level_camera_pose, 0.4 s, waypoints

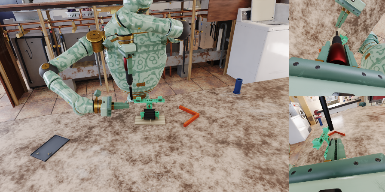R -110 488 776, 99 10 12, 13 0 -99, 3. L -84 306 787, 1 100 -1, -38 1 93, 36. Base. Camera 1392, -2 49 87, 100 5 0
R473622444599510512513500401003 L479576447501600499462501593036 B500500500

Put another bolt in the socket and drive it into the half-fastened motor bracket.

R473622444599510512513500401000 L479577446501600499462501593000
